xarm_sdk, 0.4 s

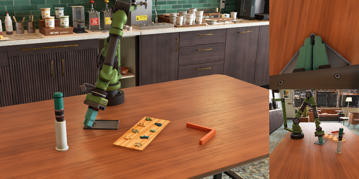R 48 -351 21, -21 -45 -87, -90 44 -1, 7. Camera 664 -1599 605, -29 91 -30, 95 31 0
arm.set_servo_cartesian([47.5, -350.5, 21.4, -179.6, -30.1, -116.0])
arm.set_gripper_position(60)

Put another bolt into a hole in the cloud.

arm.set_servo_cartesian([47.5, -350.5, 29.3, -179.6, -30.0, -116.0])
arm.set_gripper_position(33)
